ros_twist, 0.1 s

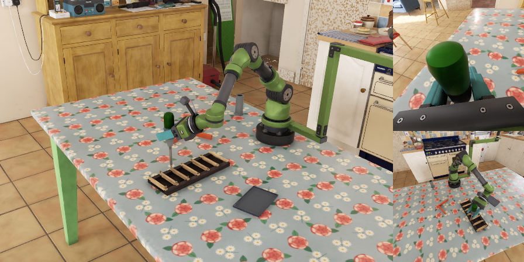R 562 -15 164, 43 -78 -46, -87 -50 4, 42. Camera 1245 1129 814, -53 -73 -43, -82 58 2

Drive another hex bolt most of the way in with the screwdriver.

twist: {linear: {x: 0.000, y: -0.006, z: -0.018}, angular: {x: 0.00, y: 0.00, z: 0.00}}
gripper: {position: 0.033}
